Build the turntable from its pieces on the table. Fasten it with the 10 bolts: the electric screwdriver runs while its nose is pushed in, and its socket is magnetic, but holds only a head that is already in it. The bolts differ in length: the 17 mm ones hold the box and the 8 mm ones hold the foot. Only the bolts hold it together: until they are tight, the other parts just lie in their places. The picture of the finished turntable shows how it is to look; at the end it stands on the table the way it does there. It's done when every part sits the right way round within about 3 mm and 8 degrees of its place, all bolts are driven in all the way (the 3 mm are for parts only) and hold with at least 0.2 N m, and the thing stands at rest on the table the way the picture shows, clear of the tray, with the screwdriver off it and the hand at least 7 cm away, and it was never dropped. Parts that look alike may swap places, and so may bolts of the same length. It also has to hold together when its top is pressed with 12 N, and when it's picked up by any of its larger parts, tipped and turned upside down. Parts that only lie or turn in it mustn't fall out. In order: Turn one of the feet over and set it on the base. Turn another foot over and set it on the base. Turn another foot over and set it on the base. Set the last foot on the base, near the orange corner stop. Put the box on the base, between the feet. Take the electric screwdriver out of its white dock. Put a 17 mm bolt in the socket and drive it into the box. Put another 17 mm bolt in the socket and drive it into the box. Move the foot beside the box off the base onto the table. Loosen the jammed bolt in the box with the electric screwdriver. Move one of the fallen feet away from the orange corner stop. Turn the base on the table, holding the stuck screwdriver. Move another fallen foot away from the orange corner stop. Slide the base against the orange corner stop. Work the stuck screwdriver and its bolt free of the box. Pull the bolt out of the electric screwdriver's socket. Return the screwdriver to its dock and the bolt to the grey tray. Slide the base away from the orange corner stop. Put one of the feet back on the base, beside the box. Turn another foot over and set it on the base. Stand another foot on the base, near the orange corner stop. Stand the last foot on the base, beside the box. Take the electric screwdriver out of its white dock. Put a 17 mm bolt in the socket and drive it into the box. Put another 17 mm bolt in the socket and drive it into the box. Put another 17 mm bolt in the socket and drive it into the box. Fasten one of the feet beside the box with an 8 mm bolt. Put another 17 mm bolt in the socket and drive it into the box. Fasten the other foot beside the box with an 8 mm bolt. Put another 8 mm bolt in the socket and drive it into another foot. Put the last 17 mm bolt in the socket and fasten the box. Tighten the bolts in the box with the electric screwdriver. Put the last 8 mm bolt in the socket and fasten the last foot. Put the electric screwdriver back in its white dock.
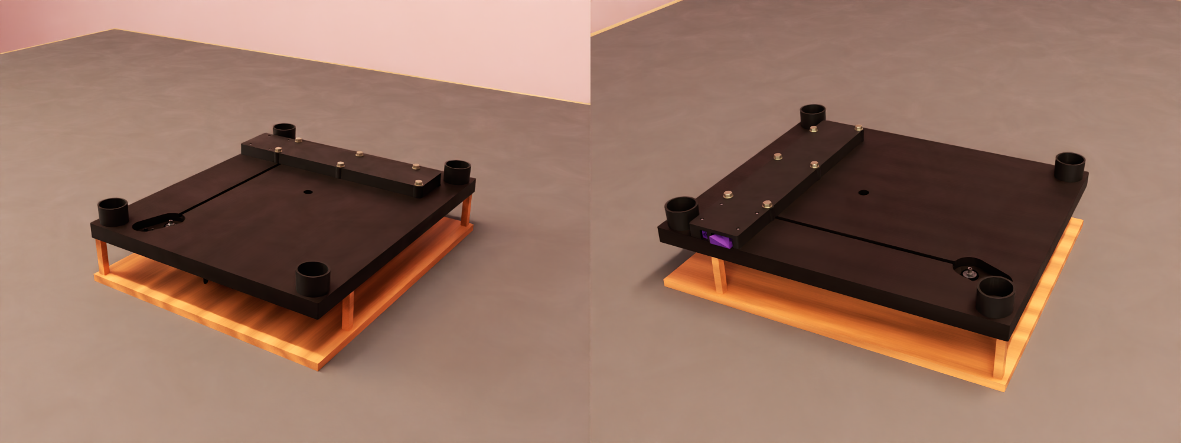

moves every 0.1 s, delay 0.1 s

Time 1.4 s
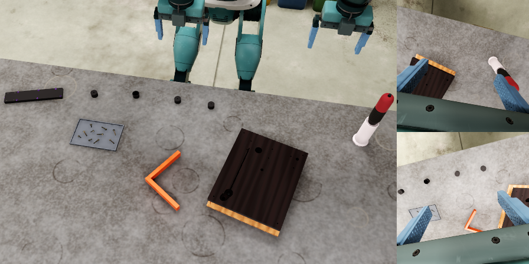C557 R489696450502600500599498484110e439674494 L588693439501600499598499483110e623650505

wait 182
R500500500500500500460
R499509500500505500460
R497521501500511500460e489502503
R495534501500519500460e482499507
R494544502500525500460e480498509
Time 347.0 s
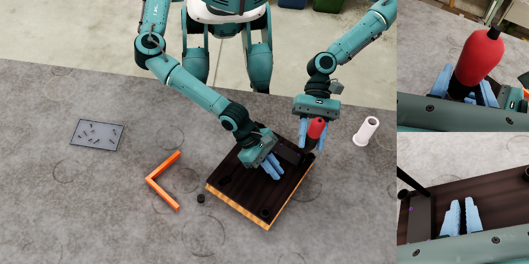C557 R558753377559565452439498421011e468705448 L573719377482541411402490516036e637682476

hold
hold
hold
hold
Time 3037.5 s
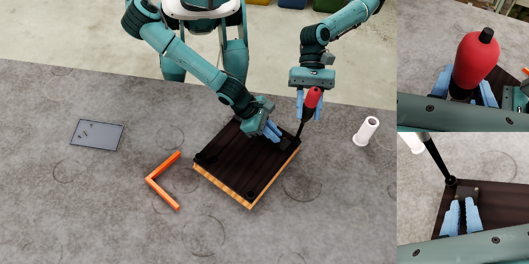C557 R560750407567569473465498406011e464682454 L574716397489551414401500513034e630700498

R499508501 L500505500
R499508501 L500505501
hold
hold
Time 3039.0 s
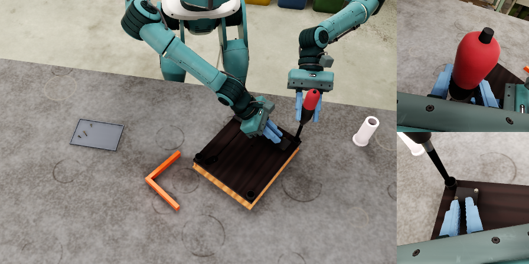C557 R560750406568568472465498407011e464682453 L574718397489551414401500513034e631701499

R499508502501499502500 L500501499
L500501499
L500502499
L500502499
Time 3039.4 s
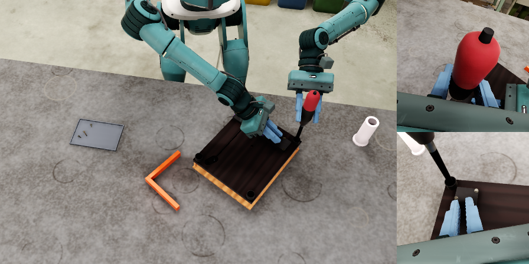C557 R560750406568568473465497406011e464682453 L574719397489551414401500513034e630701498

L501502500
L501502500
L501502500
L500501499
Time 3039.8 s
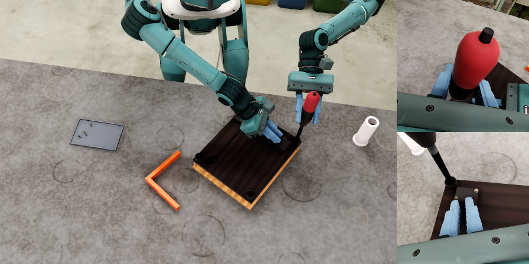C557 R560750406568568473465497406011e464682453 L574720397489551414401500513034e630701499

L500501499
hold
hold
hold
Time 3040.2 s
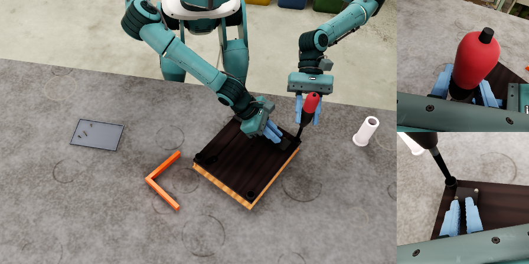C557 R560750406568568473465497406011e464682453 L574721397489551414401500513034e630702498

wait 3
L500500501
L501501501
hold
hold
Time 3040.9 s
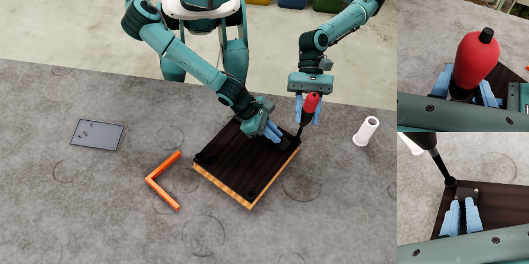C557 R560750406568568473465497406011e464682453 L574721397489551414401500513034e631702499

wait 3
L501500499
L501501499
L500501500
L500503500
L500505500
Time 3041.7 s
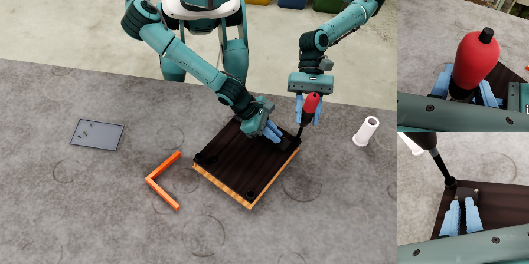C557 R560750406568568473465497406011e464683453 L574721397489550414401500513034e631702499

L500507500
L500508500
L500508500
hold
